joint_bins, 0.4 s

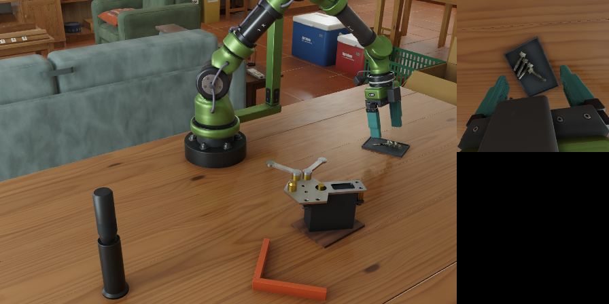R joints -51 34 20 100 -47 50 71, 228 415 61, 25 7 -97, 13 -99 -3, 88. Camera 1062 -653 647, -74 49 -46, 55 84 0

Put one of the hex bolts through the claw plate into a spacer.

135 140 126 101 149 153 136 120
